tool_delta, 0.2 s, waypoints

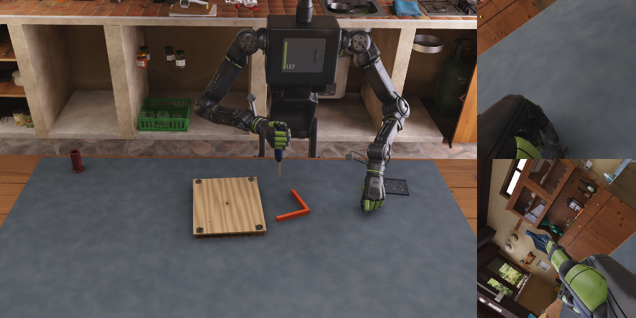R 209 878 1424, 98 -9 -18, -19 -3 -98, 0, tips 65 95 80, 22 46 73, 5 45 74, -12 42 73, -29 45 71. L 476 1199 1394, -14 99 -3, 7 4 100, 0, tips 18 -37 106, 18 -58 108, 7 -43 74, -9 -40 66, -21 -39 59. Base. Camera 1201, 1 57 82, 100 -1 0

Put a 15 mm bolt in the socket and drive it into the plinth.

R501500500500499500500t500500499i500500496m500500495r500500497l500500499 L500501505500500500500t500500500i500500500m500500500r500500500l500500500 B500500500
